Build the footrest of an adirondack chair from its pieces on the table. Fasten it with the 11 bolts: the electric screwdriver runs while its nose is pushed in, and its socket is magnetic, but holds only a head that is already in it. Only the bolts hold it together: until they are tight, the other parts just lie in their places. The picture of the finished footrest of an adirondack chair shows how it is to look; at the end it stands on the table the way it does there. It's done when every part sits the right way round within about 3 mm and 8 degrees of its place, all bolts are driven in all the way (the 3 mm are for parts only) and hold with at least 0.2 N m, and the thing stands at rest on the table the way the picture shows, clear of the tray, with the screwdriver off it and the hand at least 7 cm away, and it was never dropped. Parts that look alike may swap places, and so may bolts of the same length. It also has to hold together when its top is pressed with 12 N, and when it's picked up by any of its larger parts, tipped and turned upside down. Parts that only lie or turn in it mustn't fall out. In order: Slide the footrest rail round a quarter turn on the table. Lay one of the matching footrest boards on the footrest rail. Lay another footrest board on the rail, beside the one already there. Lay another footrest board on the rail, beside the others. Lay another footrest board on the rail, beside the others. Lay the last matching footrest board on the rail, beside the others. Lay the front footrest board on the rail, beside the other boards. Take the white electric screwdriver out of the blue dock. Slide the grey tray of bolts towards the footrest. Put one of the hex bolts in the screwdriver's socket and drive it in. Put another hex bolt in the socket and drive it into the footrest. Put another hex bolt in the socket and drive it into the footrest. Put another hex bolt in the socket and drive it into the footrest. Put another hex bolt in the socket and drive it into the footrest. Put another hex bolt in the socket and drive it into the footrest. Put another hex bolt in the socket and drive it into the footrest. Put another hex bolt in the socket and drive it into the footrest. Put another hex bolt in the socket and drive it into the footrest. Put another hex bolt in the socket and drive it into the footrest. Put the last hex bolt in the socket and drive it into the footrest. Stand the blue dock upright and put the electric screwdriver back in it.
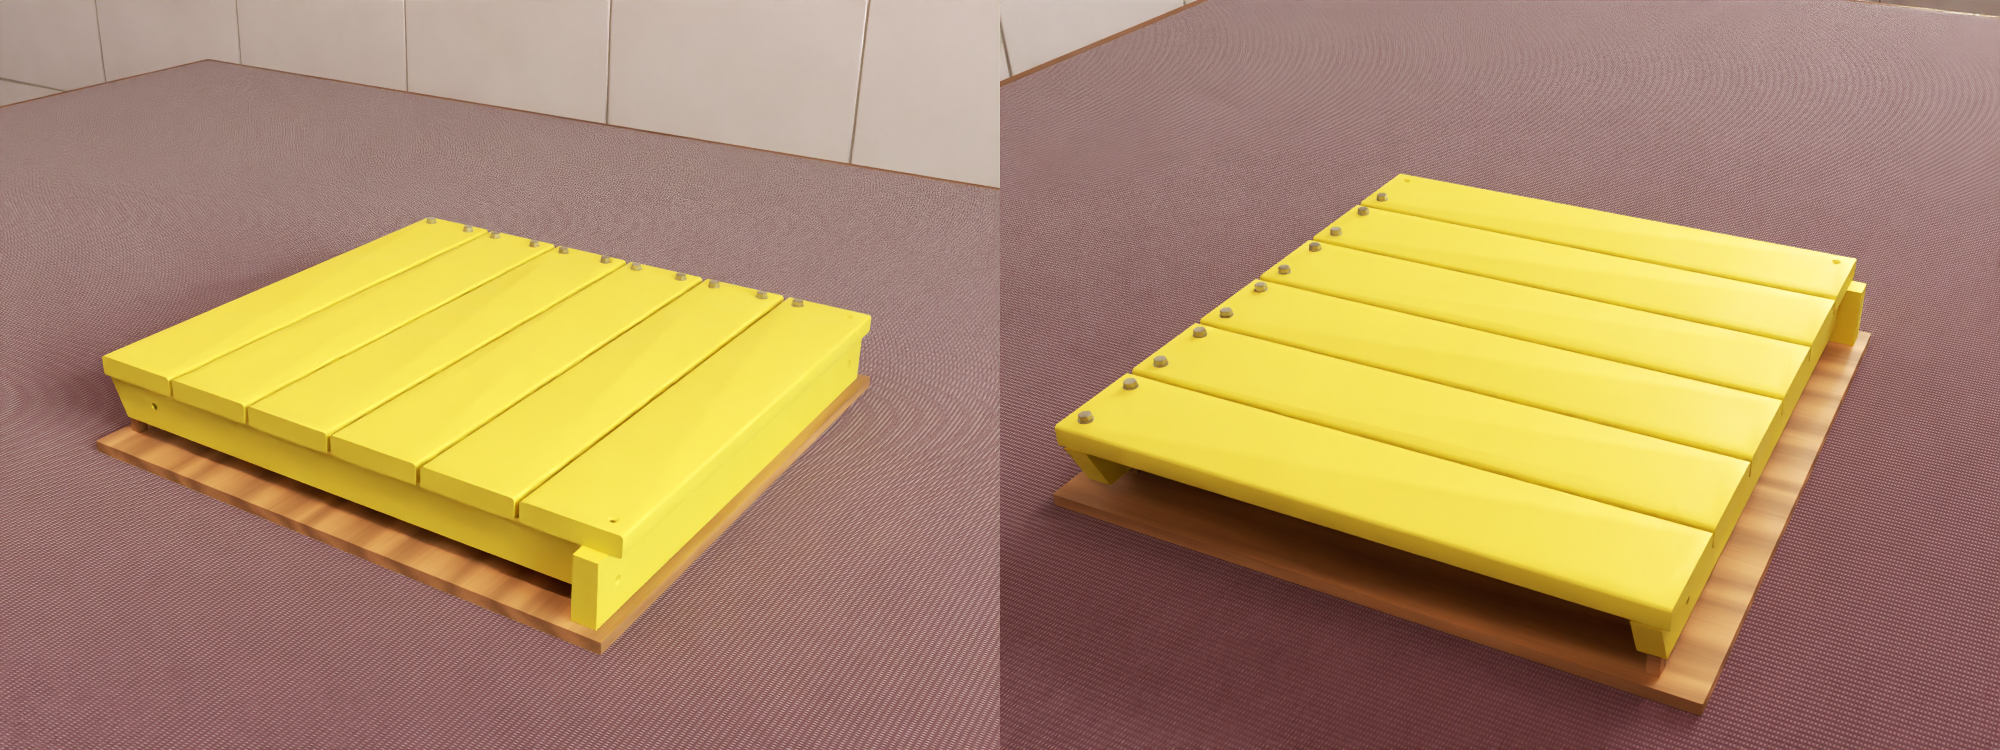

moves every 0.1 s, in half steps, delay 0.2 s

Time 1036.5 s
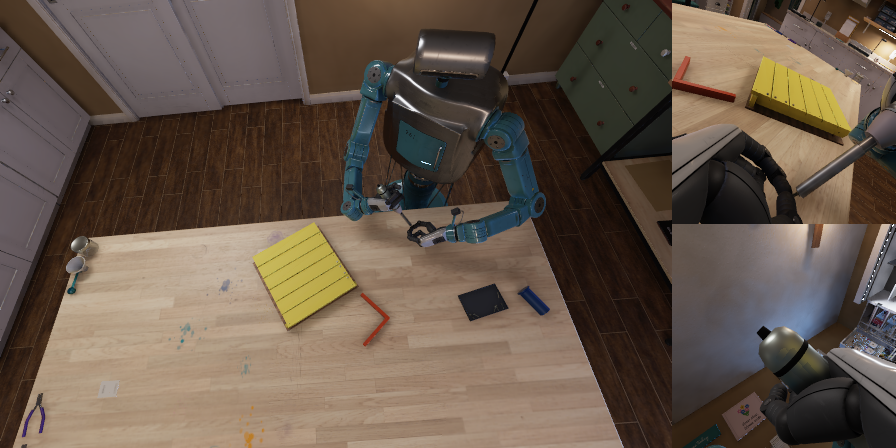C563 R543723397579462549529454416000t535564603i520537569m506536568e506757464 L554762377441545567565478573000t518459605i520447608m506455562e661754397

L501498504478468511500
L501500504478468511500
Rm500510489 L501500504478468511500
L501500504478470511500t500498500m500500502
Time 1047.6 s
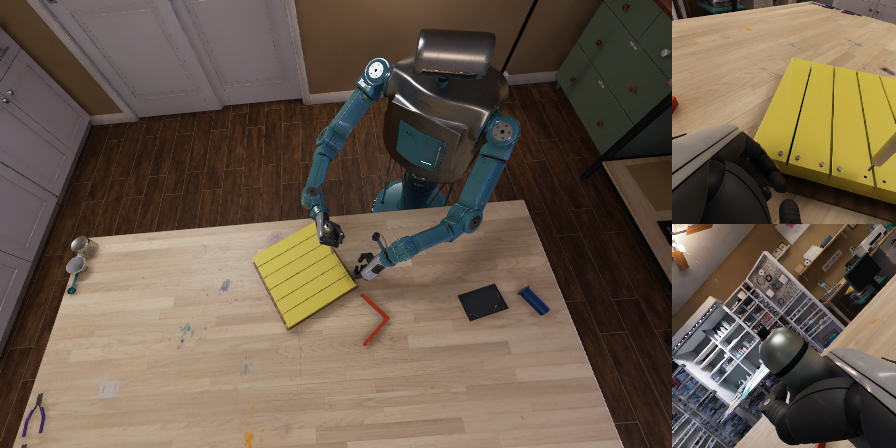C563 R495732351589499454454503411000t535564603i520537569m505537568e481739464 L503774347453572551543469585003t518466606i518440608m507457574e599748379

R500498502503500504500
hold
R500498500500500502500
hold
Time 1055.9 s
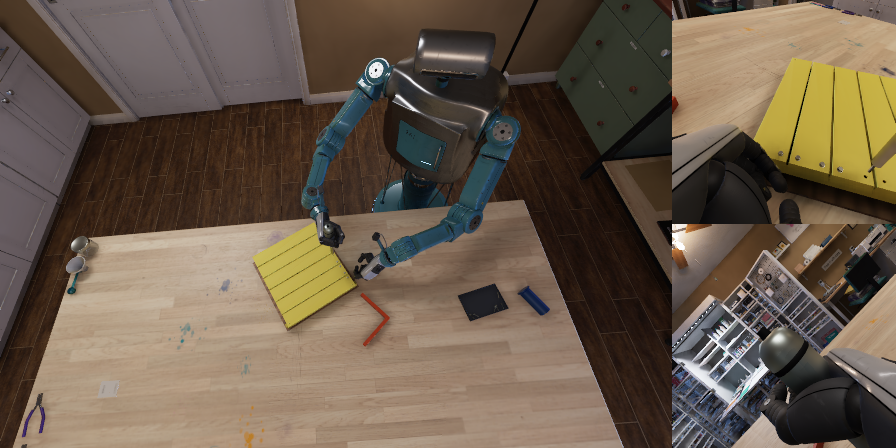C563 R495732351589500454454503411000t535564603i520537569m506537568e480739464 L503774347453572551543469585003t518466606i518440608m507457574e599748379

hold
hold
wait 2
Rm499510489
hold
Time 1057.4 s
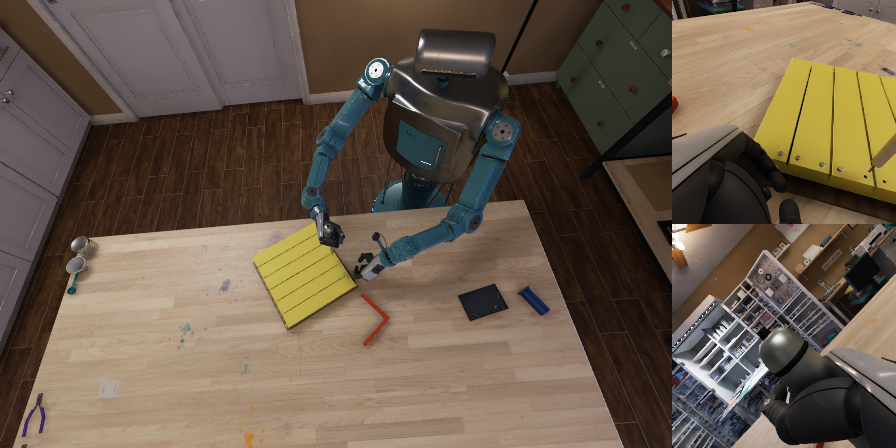C563 R495732351589500454454503411000t535564603i520537569m506537568e480739464 L503774347453572551543469585003t518466606i518440608m507457574e599748379

hold
Ri502508489
hold
hold
hold
hold
Ri501508489
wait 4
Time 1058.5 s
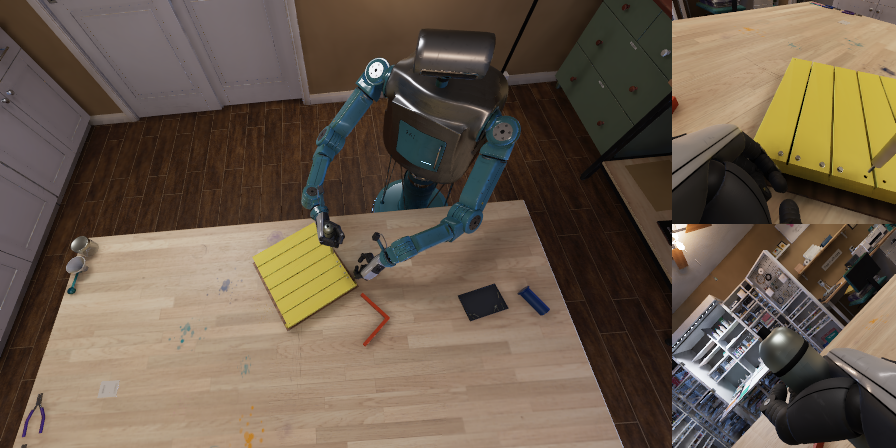C563 R495732351589500454454503411000t535564603i520537569m506537568e480739464 L503774347453572551543469585003t518466606i518440608m507457574e599748379

hold
hold
hold
R500502502
R500508502
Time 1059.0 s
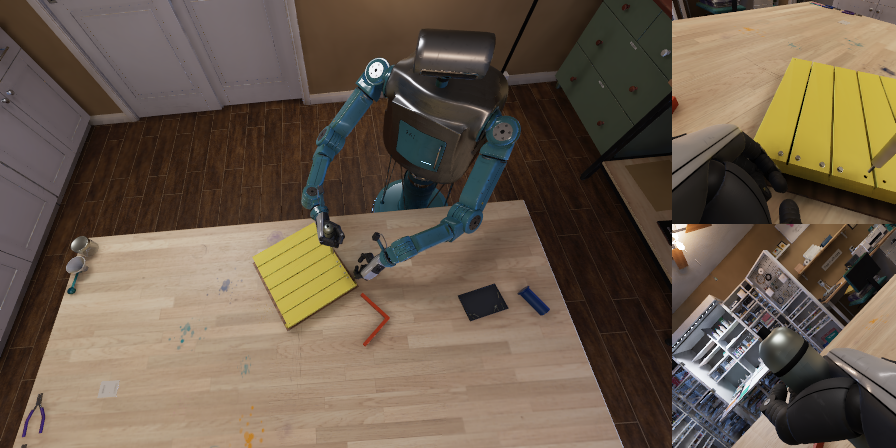C563 R495732351589500454454503411000t535564603i520537569m506537568e480739464 L503774347453572551543469585003t518466606i518440608m507457574e599748379

R500510502
R502508502m499510489
R502506500i501508489
R502504500
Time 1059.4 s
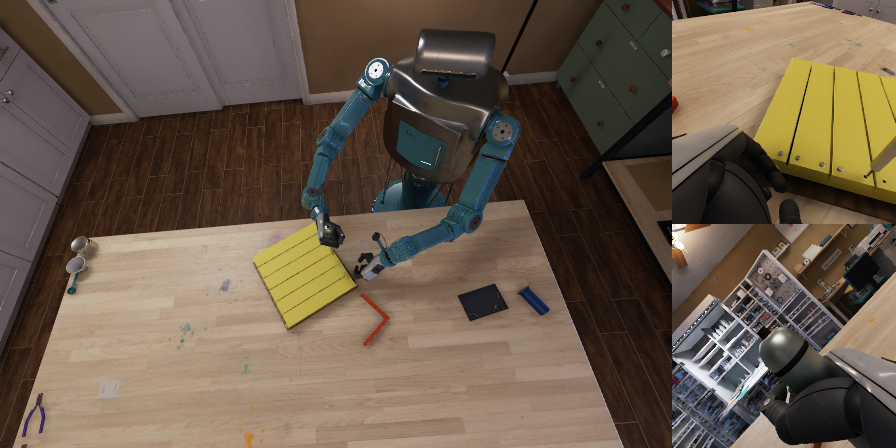C563 R495734351589500454454503411000t535564603i520537569m505537568e481740465 L503774347453572551543469585003t518466606i518440608m507457574e599748379

R500506502
R503506504
R502508502
R502508502m501510489
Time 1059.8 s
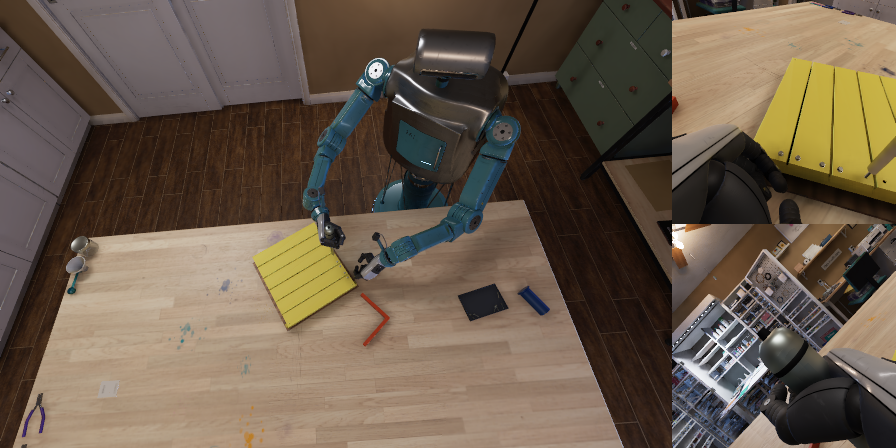C563 R495735351589500454454503411000t535564603i520537569m505537568e481740465 L503774347453572551543469585003t518466606i518440608m507457574e599748379

hold
hold
hold
R502500500
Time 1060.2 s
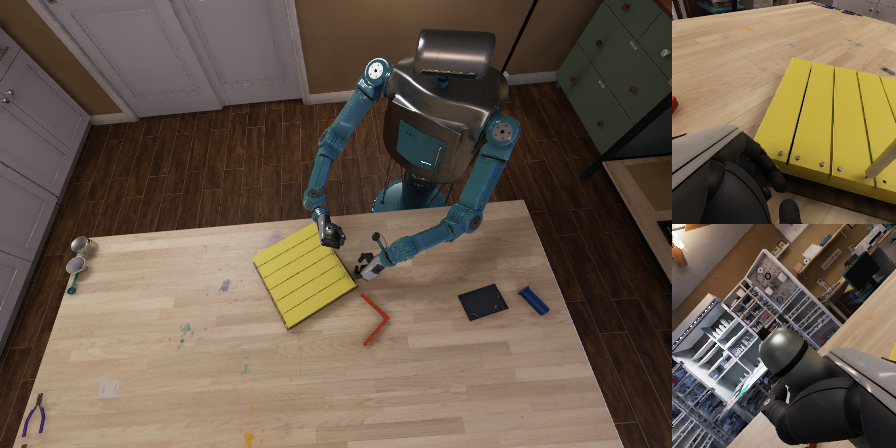C563 R495736352589500454454503411000t535564603i520537569m506537568e482741465 L503774347453572551543469585003t518466606i518440608m507457574e599748379

hold
hold
hold
R500498500
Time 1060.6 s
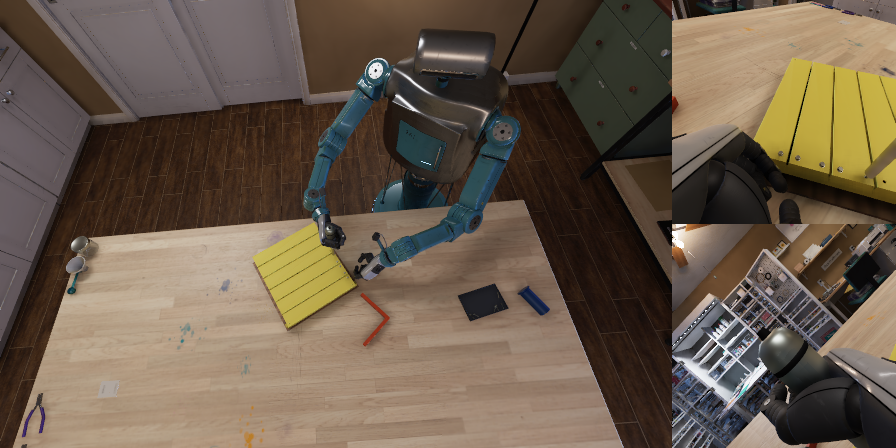C563 R495736352589501454454503411000t535564603i520537569m506537568e482741465 L503774347453572551543469585003t518466606i518440608m507457574e599748379

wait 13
R500502500
R500506500
R500510500
R500512500
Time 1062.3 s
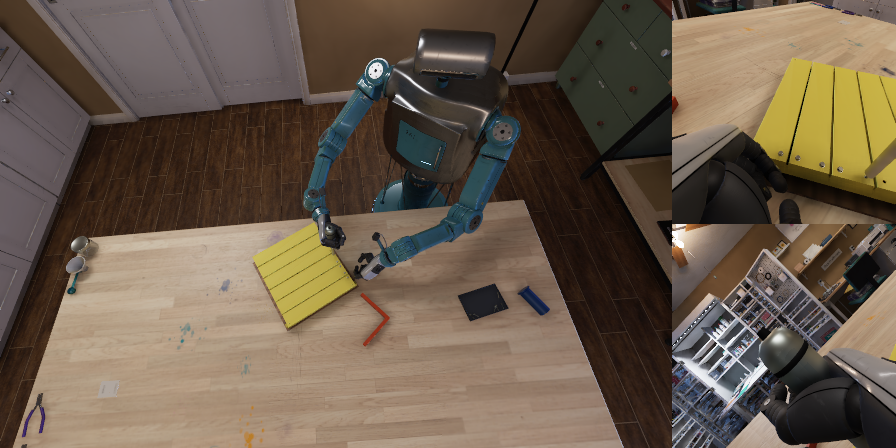C563 R495737352589501454454503411000t535564603i520537569m506537568e482741465 L503774347453572551543469585003t518466606i518440608m507457574e599748379

R500514500
hold
hold
hold
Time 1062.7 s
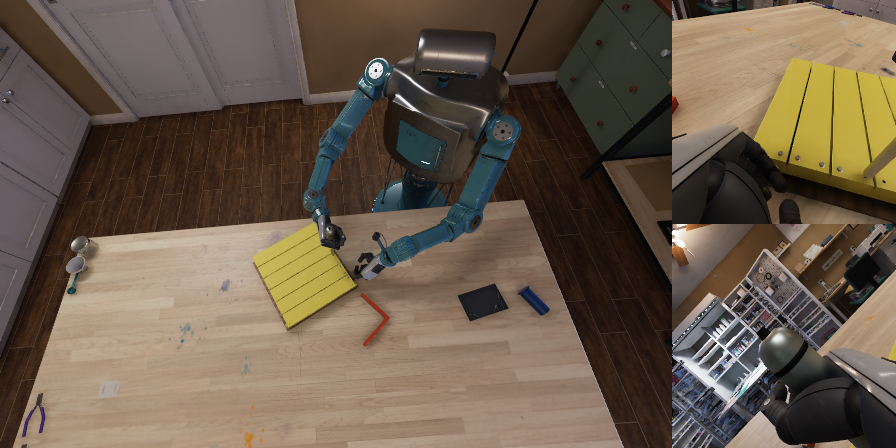C563 R495738352589501454454502411000t535564603i520537569m506537568e483741464 L503774347453572551543469585003t518466606i518440608m507457574e599748379

hold
R500510500e514512497
hold
R500512500m499510489
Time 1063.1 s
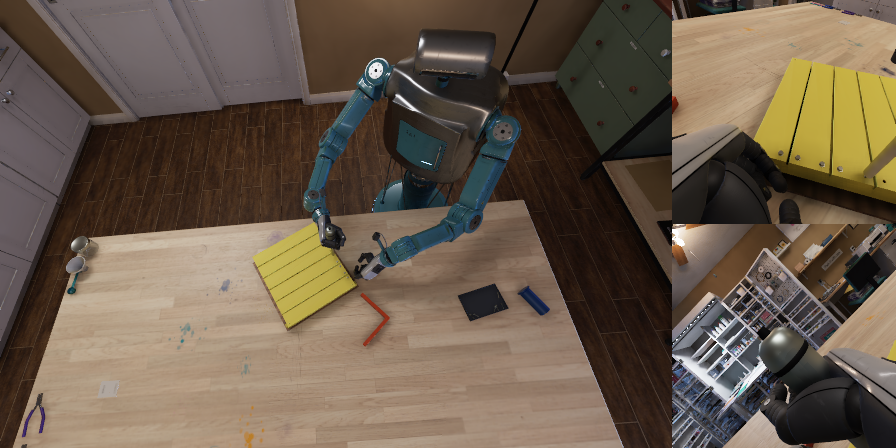C563 R495738352589502454454502411000t535564603i520537569m506537568e483742464 L503774347453572551543469585003t518466606i518440608m507457574e599748379

hold
hold
R500512500 L500500498
hold
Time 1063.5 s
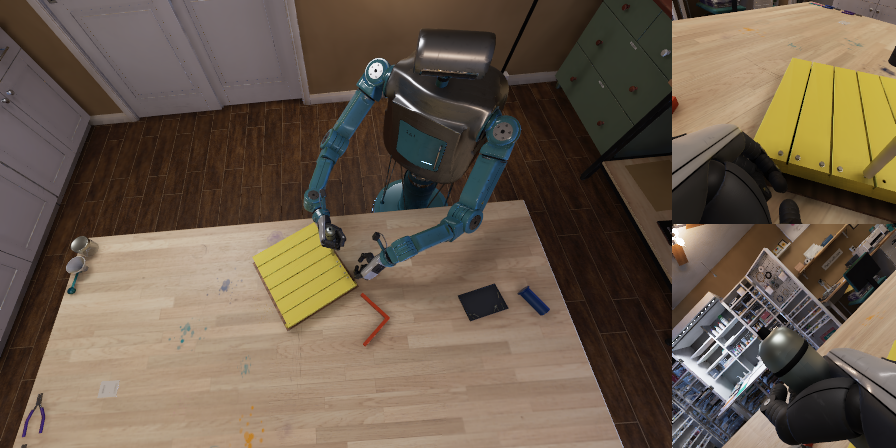C563 R495738351589502455455502411000t535564603i520537569m505537568e484742464 L503774347453572551543469585003t518466606i518440608m507457574e599748379

hold
Rm500510489
hold
R498512502
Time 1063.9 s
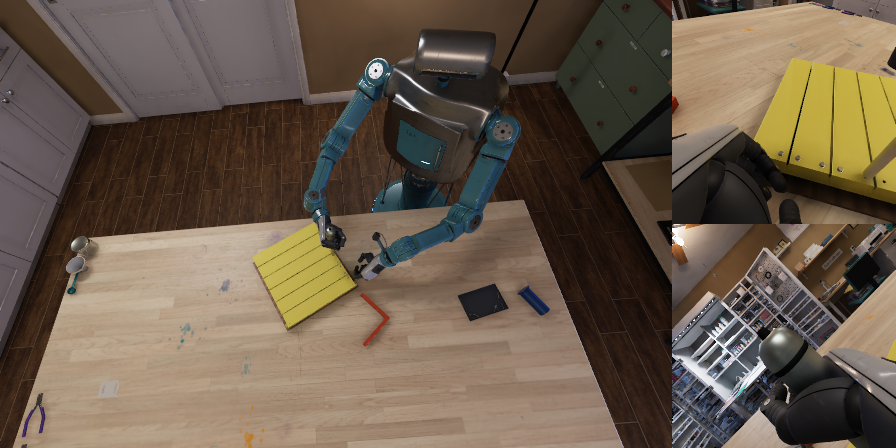C563 R496739351589502454454502411000t535564603i520537569m505537568e484742464 L503774347453572551543469585003t518466606i518440608m507457574e599748379

hold
L507500496500500498500
L517500492497498496500
Rm501510489 L532498487497496495500
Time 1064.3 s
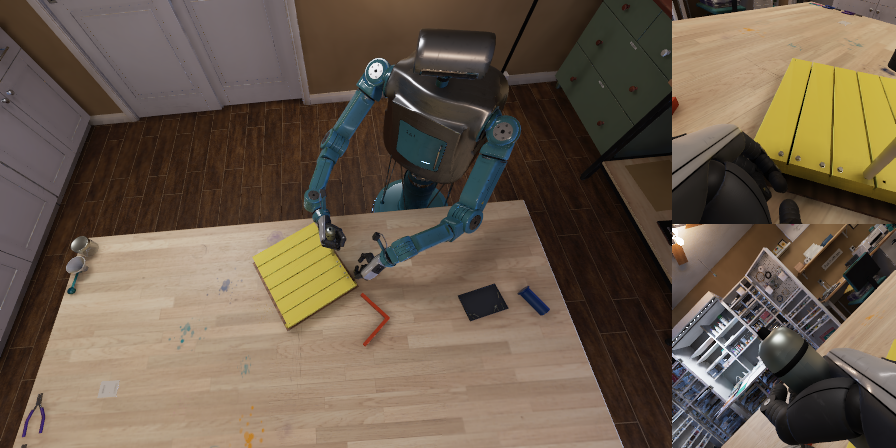C563 R496739352589502455454502411000t535564603i520537569m505537568e484742464 L503774347453572551543469585003t518466606i518440608m507457574e599748378

R500512500 L545496480494496491500
L564494472492496489500
L577494468489494488500
L587496466487494486500e566498482
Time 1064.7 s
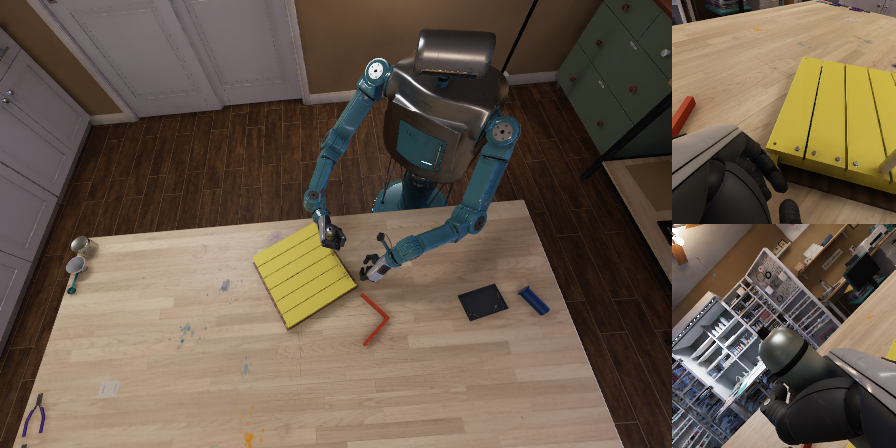C563 R495739351589502455454502411000t535564603i520537569m506537568e484742464 L511773344456576547540470587003t518466606i518440608m507457574e606749377

L590496463487494484500
R498512500m500510489 L592496462487492484500
L592496462488492484500
L593496464488492484500
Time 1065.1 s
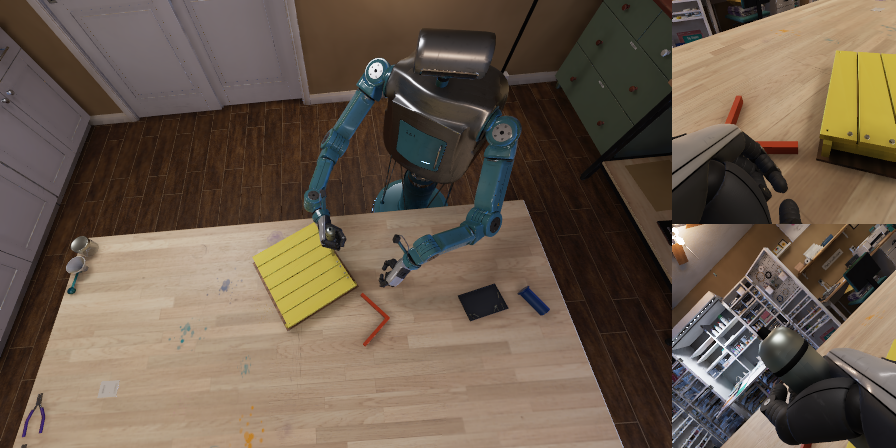C563 R495739351589502455455502411000t535564603i520537569m506537568e484742464 L530772336461585537532475591003t518466606i518440608m507457574e620749374

R500512500m499510489 L595494464487494484500
L595494464487494484500
L592494460487492484500
L590496463487492484500
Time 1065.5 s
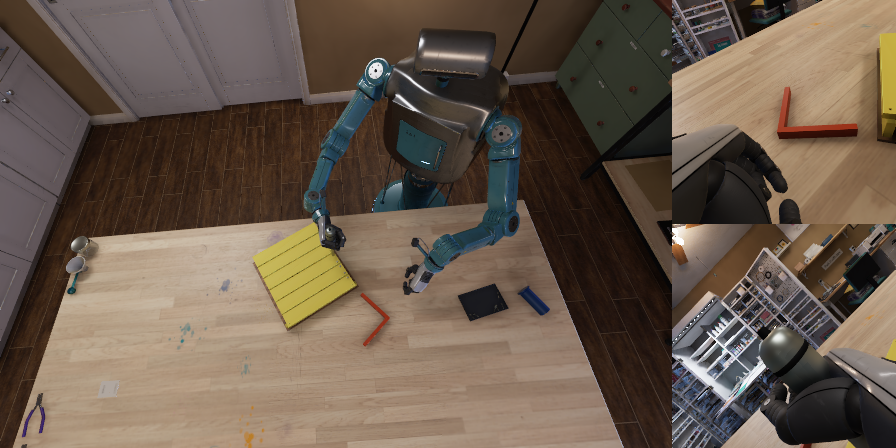C563 R495739351589502455455502411000t535564603i520537569m505537568e484742464 L553771327470592525524482595003t518466606i518440608m507457574e633747372

L590496463487492484500
R500512502 L591498465488492484500
L589498465488494484500
L589498465487494484500
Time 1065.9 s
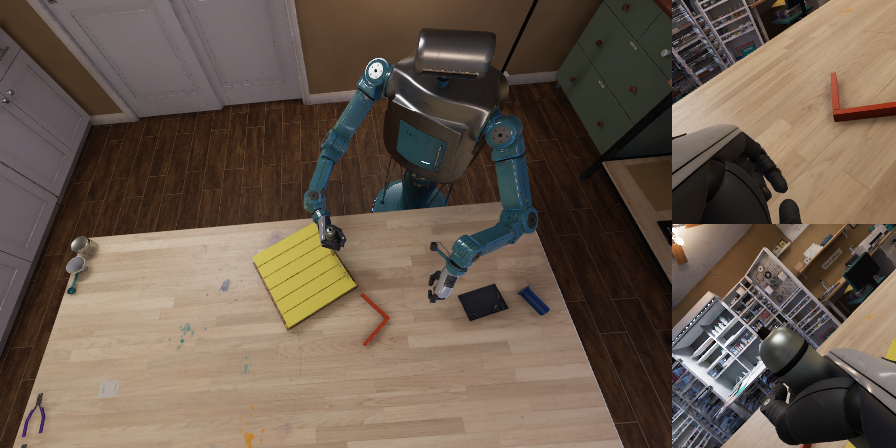C563 R495739351589502455454502411000t535564603i520537569m505537568e484743464 L570771320478596515517488598003t518466606i518440608m507457574e646743373

R498512500 L591498465487492484500e561466508
L590498463487492484500
L588498461487492484500
R500512500m500510489 L579504467489494486500
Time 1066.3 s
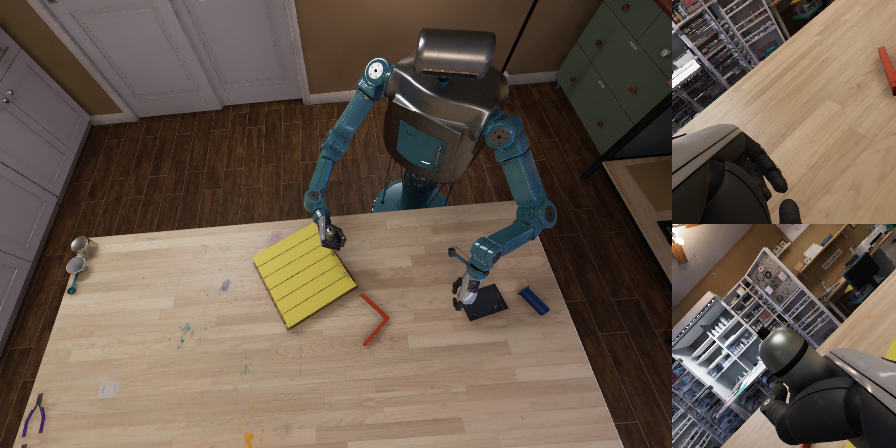C563 R495740351589502455454502411000t535564603i520537569m505537568e484742464 L589770312488599505511496599003t518466606i518440608m507457574e659736375

L570510473489494488500
L553518481492494491500
L538522486494496493500
L521520492
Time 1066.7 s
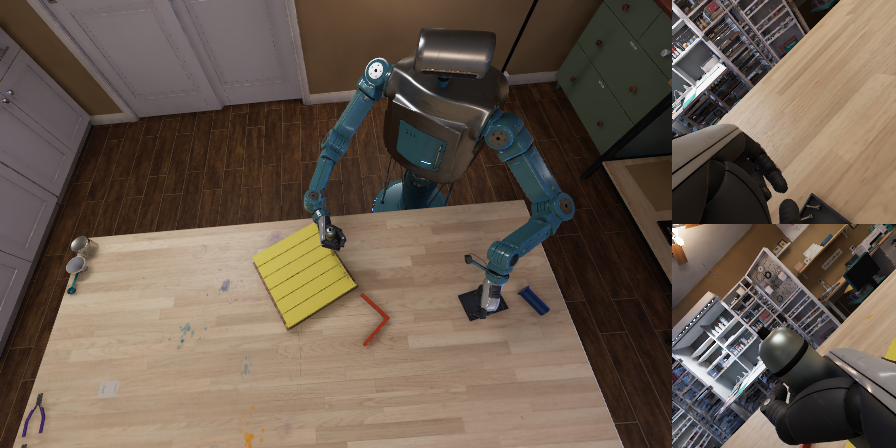C563 R495740351589502454454502411000t535564603i520537569m505537568e484742464 L606771305498600497507504600003t518466606i518440608m507457574e666732377

R498512500 L509518496
hold
R500512500
hold
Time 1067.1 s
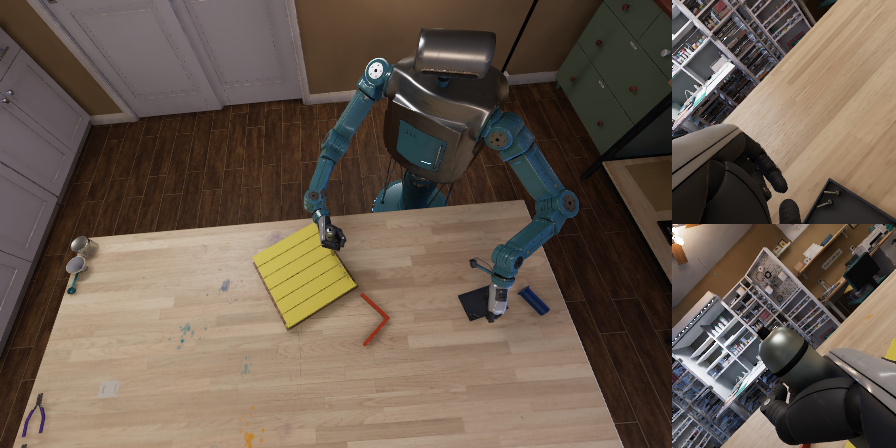C563 R495740351589502454454502411000t535564603i520537569m505537568e485742464 L610775304500600495506505600003t518466606i518440608m507457574e667732378

R500512502m501510489
Ri500508489
hold
R500512500
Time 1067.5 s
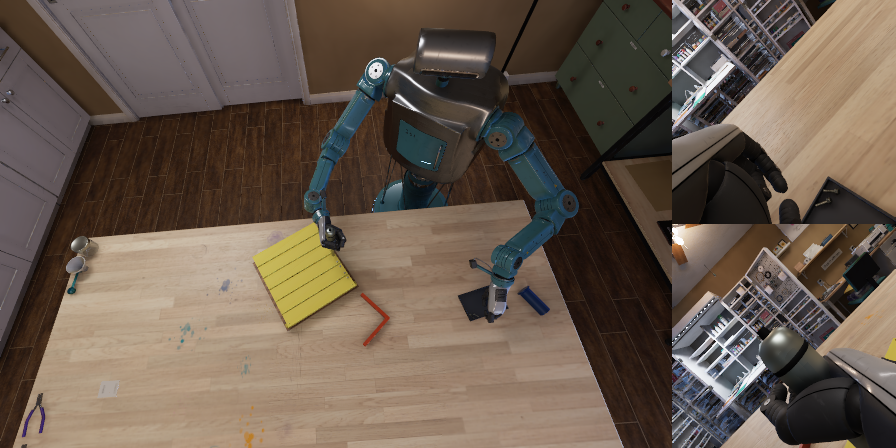C563 R495740351589502454454502411000t535564603i520537569m506537568e485743464 L610775304500600495505505600003t518466606i518440608m507457574e667732378

hold
Rm500510489
Ri501508489
R498512500
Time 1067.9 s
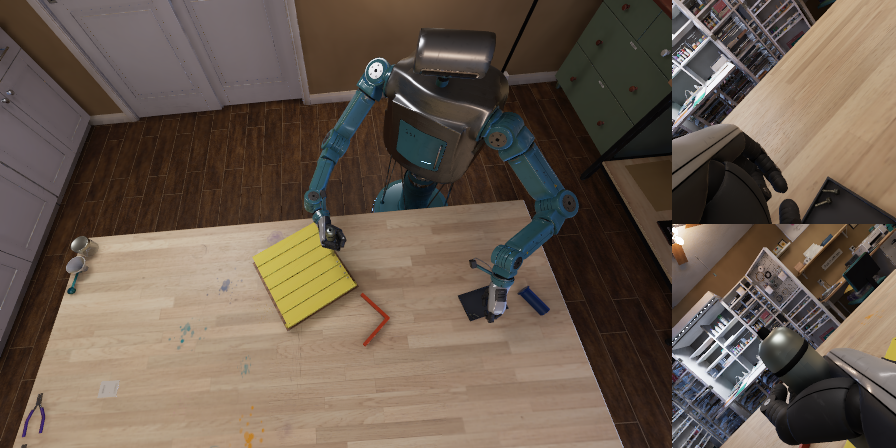C563 R495740351589502455454502411000t535564603i519537568m506536568e485743464 L610775304500600495505505600003t518466606i518440608m507457574e667732378

hold
L500502498
Rm499510490
hold
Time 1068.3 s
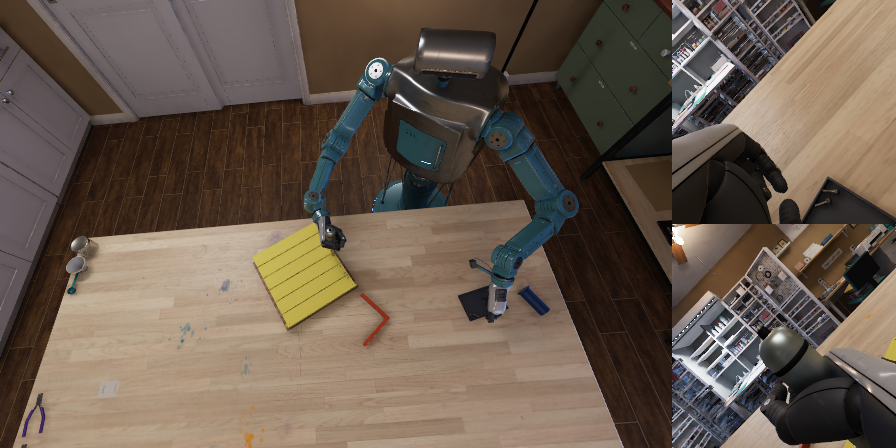C563 R495740351589502454454502411000t535564603i520537568m506536568e485743464 L610776304500600495505505600003t518466606i518440608m507457574e667732378

hold
Ri502508489
hold
hold
Rm500510490
hold
Ri501508489
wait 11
Rm501510490
hold
hold
R500512502
hold
Rm499510489
hold
hold
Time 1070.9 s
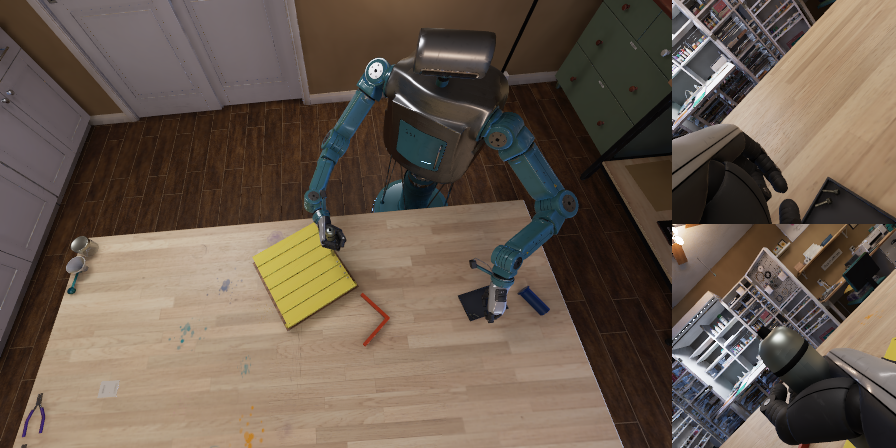C563 R496740352589502454454502411000t535564603i520537568m505537568e485743464 L610776304500600495505505600003t518466606i518440608m507457574e667732378

hold
Ri500508490
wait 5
Ri501508489
hold
hold
Ri502508490
hold
hold
hold
Ri501508489
hold
hold
hold
Rm501509489
hold
hold
hold
hold
Rm500510489 L498502500
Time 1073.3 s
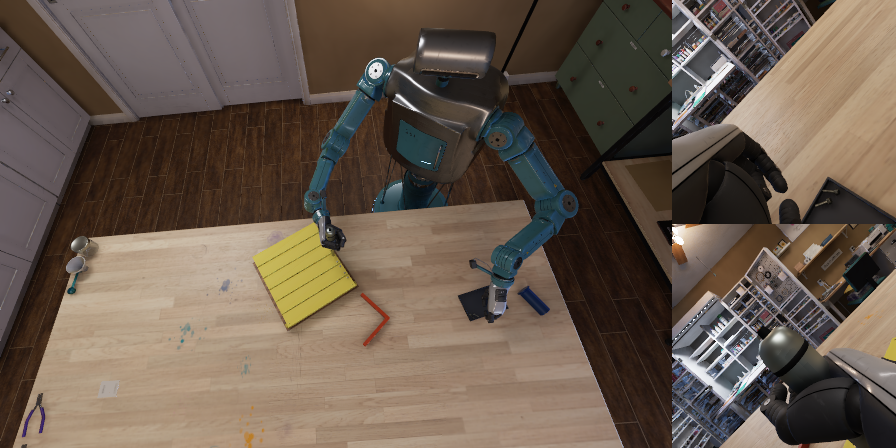C563 R495740352589502454454502411000t535564603i520537569m506537568e485743464 L610776304500600495505505600003t518466606i518440608m507457574e667732378

L498508498
R500514500 L495516497500498500500
Rm499510490 L490524492498498500500
L488532490498498498500
L488540492500498498500
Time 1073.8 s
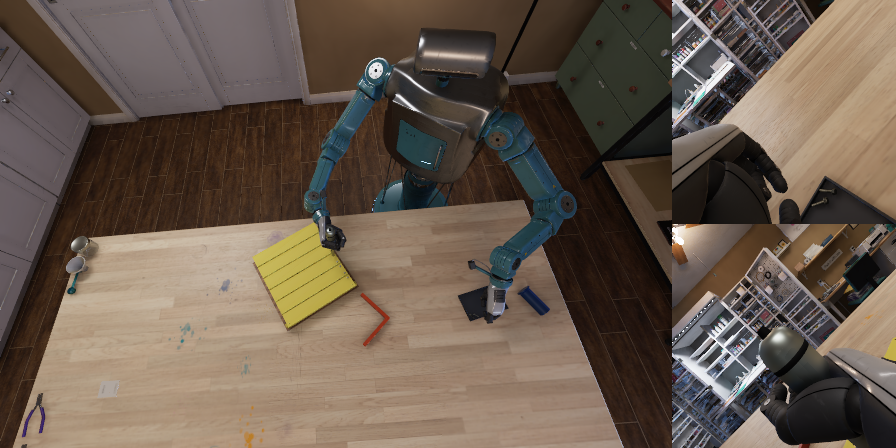C563 R495740351589502454454502411000t535564603i520537569m506537568e485743464 L609778303500600495505506600003t518466606i518440608m507457574e666734378

L491538494500496500500
L495532497
R498512500 L497522496
Rm500509489 L498514498
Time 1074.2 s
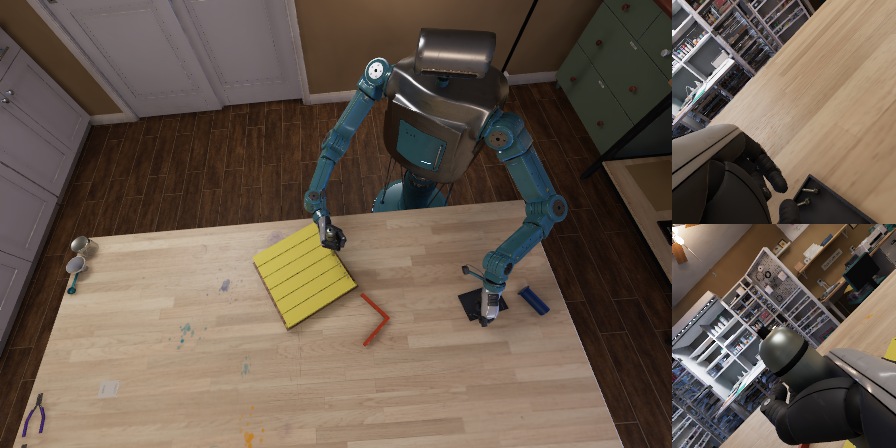C563 R496740351589502454454502411000t535564603i520537569m505537568e485743464 L607786302500600494503506600003t518466606i518440608m507457574e662738379

L498508498
hold
hold
hold
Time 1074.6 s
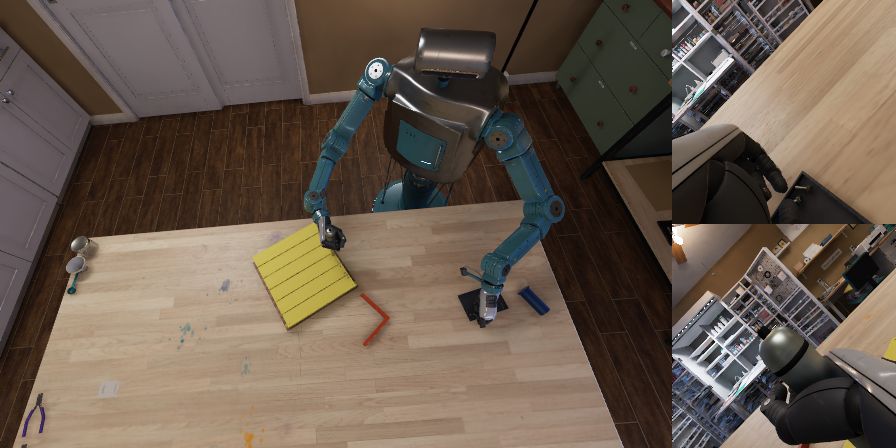C563 R495740351589502454454502411000t535564603i520537569m505537568e485743464 L607788302500600494503506600003t518466606i518440608m507457574e661739379

hold
Ri500508489
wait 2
Ri501508489
L500502500
L500506498
L500508498
L500510498
L500512498
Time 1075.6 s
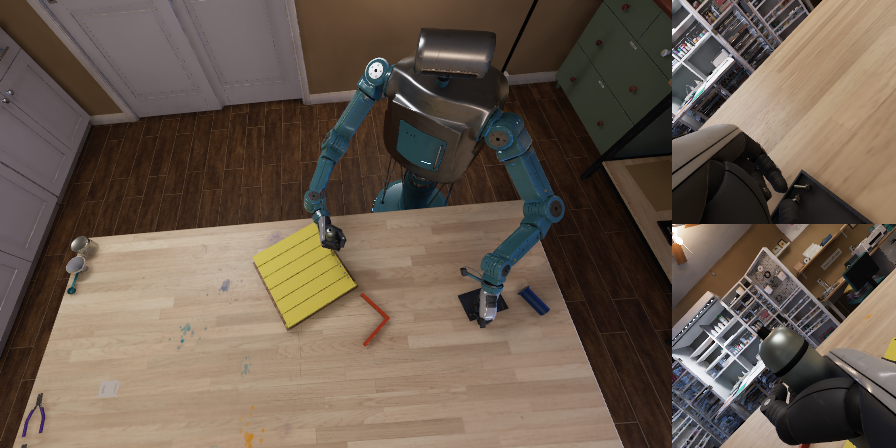C563 R495740351589502454454502411000t535564603i520537568m505537568e485743464 L607788302500600494503506600003t518466606i518440608m507457574e661740379

L500512498
L498510498
L498512498
L500516498i500499501
